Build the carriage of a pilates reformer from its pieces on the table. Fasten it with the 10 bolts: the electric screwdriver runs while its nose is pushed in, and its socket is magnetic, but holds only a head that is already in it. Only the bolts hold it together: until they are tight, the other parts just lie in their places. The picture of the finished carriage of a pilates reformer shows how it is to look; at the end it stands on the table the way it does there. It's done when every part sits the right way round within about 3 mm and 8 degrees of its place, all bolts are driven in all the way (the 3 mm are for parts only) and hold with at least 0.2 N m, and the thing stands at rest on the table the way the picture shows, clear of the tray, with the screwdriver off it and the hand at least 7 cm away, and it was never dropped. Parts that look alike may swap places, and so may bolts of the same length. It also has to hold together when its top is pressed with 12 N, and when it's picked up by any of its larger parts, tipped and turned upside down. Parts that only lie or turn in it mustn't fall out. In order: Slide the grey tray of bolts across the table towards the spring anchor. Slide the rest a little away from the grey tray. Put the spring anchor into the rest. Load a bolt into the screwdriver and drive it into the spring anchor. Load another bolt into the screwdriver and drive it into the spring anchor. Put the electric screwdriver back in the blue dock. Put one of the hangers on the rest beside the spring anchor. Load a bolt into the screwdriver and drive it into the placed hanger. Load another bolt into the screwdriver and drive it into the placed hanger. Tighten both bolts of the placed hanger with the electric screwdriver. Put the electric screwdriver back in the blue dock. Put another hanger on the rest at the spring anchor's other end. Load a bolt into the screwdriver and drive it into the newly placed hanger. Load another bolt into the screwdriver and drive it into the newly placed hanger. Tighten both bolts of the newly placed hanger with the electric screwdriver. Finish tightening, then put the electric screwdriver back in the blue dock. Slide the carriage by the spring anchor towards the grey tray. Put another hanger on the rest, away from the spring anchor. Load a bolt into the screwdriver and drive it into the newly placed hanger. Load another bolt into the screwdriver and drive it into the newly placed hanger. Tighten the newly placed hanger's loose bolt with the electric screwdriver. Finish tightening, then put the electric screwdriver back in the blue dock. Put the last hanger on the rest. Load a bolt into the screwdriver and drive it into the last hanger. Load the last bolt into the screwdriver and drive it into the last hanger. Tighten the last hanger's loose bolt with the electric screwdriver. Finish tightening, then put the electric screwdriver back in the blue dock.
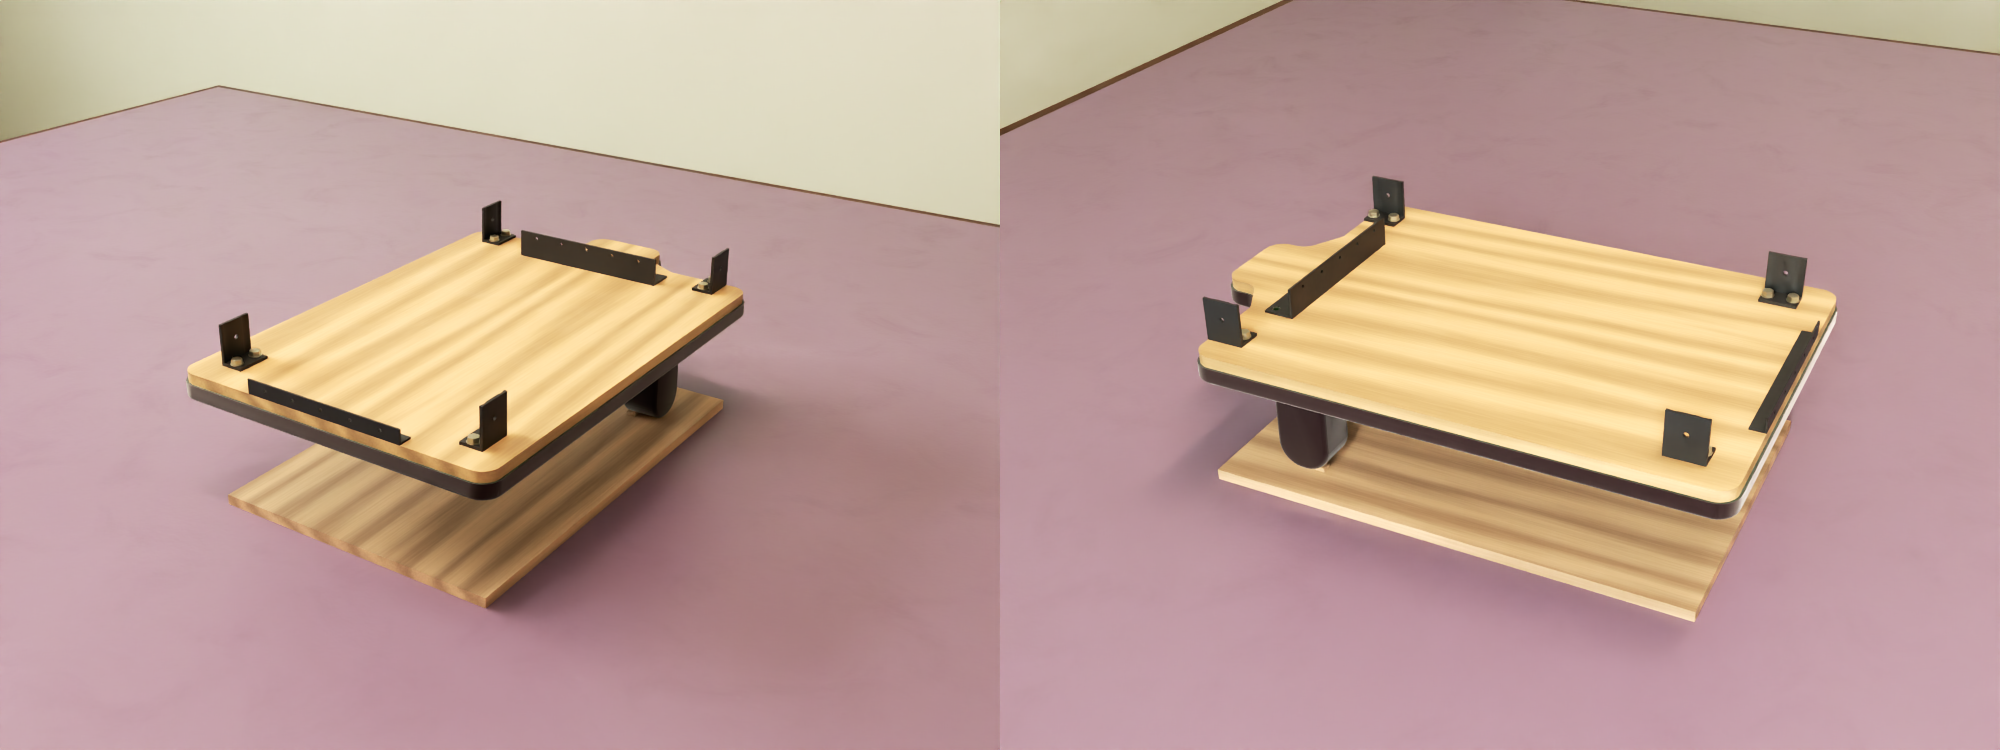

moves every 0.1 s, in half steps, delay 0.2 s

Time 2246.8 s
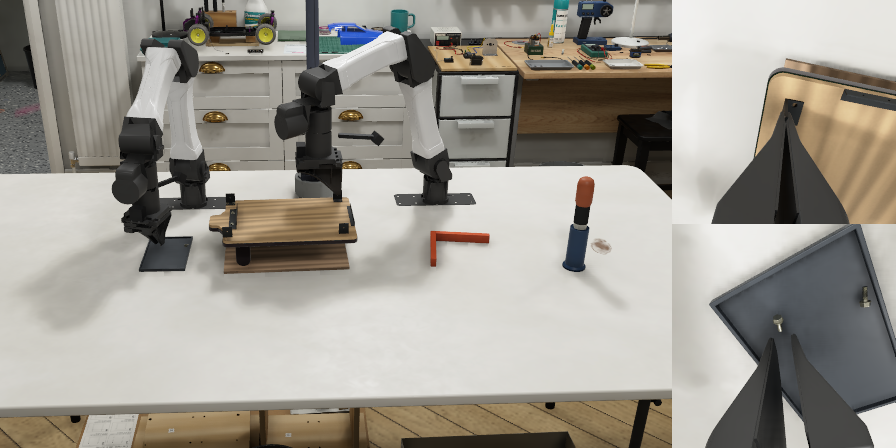C526 R399702641502600495597497475012 L495681665491600505516506401000

R501518506508500498500
hold
R503516505506500499500
R501508502
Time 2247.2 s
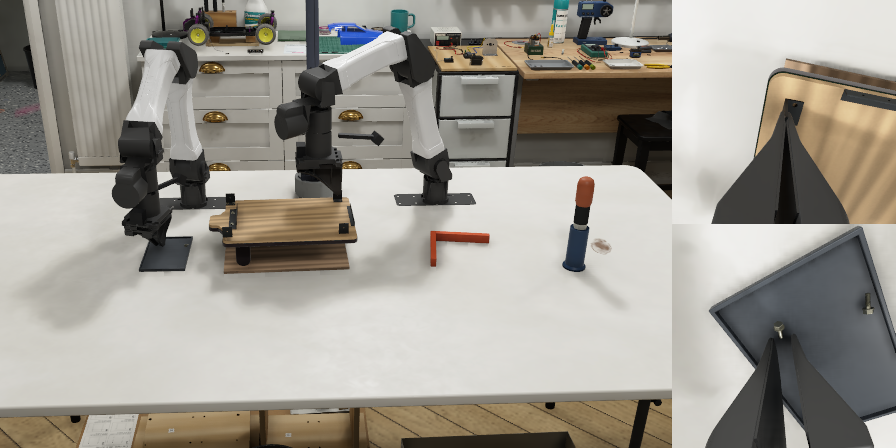C526 R399703641502600498597497475012 L495681665491600505516506401000

R501496497498500501500
R500490493494500501497
R500488493
hold
